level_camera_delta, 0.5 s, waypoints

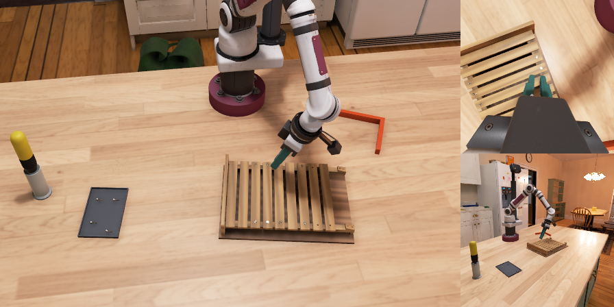R 118 918 816, -32 93 19, 48 -1 88, 11. Camera 995, 0 74 68, 100 0 0

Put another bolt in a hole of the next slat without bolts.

R298489465494467479500
